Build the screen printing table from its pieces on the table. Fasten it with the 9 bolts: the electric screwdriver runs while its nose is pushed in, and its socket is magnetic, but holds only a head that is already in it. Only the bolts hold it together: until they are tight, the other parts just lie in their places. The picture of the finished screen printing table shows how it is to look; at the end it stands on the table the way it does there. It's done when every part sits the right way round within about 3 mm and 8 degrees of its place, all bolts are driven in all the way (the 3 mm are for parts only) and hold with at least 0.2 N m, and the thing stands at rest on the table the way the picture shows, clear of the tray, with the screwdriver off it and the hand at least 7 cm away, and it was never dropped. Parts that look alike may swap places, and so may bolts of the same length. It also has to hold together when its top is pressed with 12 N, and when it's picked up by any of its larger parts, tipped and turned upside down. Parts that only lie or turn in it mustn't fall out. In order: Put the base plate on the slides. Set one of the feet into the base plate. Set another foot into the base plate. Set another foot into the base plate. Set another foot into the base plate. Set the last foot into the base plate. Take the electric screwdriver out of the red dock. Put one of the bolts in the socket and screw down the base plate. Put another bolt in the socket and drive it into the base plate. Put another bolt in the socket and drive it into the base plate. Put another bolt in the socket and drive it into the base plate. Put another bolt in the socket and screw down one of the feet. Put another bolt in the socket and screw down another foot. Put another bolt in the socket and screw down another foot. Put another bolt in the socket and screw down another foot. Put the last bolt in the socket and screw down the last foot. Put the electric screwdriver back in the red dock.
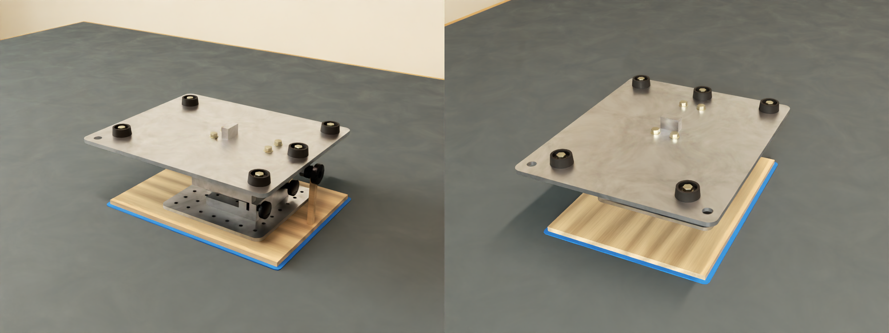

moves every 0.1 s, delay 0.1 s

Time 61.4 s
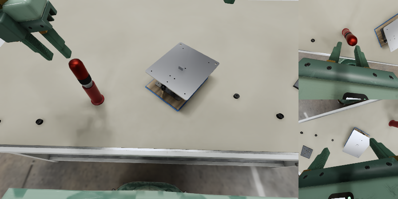C559 R537526294502600500400502498110e600489276 L443559316514598517599487493036e372523275

L449504485503514501500
L451506487503514501500
L451509488504514501500
L452515488505514501500
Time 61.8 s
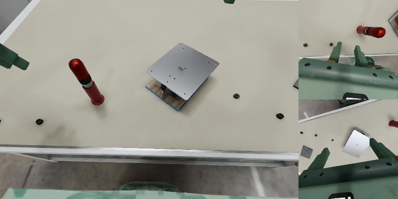C559 R537526294502600500400502498110e600489276 L421561309518596520595489471036e361530251

L454521487504513501500
L456526488504511501500
L459531490504511501500e502509459
L462535490504511502500
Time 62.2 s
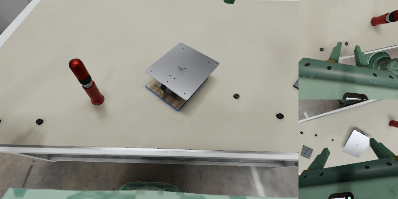C559 R537526294502600500400502498110e600489276 L401570304521595522588492453036e359534229

L465537490504510502500
L466537490504509501500e505509474
L467537490504509501500
L469536492504509501500
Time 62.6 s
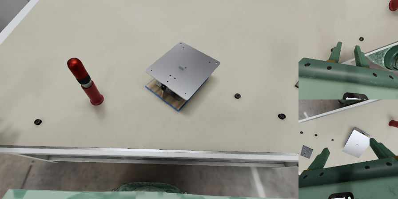C559 R537524294502600501400502498110e599488275 L385585299523594524579496439036e360537214

L472532492503509502500
L477524493503507502500e502508493
L484515496502504501500
L493507498
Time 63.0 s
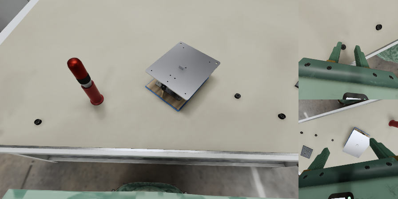C559 R537525294503600500400503498110e600488275 L373599295525593525571500430036e362541209

hold
L500499500
hold
hold
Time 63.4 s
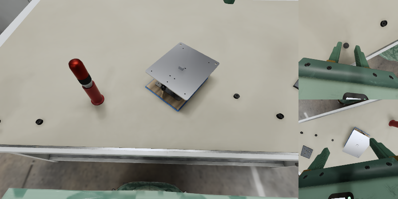C559 R537526294503600500400503498110e600489276 L371602295525593526570501429036e362542209

hold
hold
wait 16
L500502500
L500506501
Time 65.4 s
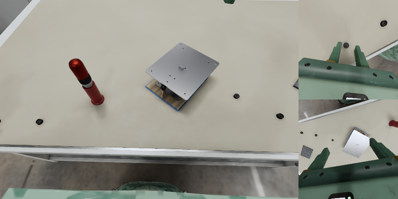C559 R537526294503600501400503498110e600489276 L371602295525593526570501429036e362542209

L500511501
L499516502
L499519502
L500516501
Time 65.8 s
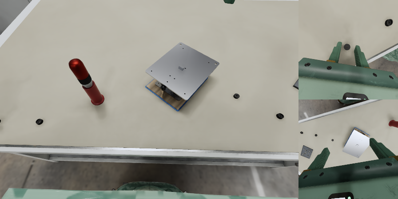C559 R537526294503600501400503498110e600489276 L370608296525593526570501429036e362542211

L500512500
L500507499
L500504499
hold
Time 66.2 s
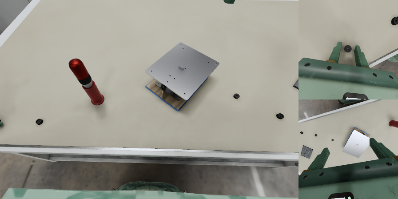C559 R537526294503600501400503498110e600489276 L370613296525593526570501429036e361542212

L500501500500500500479
hold
hold
hold
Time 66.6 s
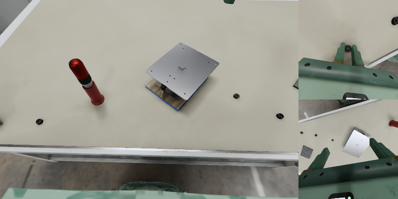C559 R537526294503600501400503498110e600489276 L370613296525593526570501429019e361542212

hold
L500501500500500500495
hold
hold
hold
Le496455515
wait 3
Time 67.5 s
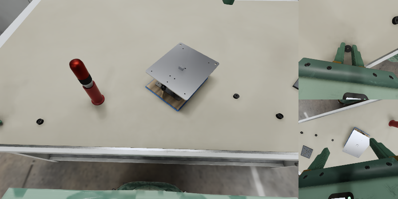C559 R537526295503600501400503498110e600489276 L370613296525593526570501429019e360533216

hold
hold
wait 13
R499501501500501501460 L501498500
R496505504500504505460 L502492499
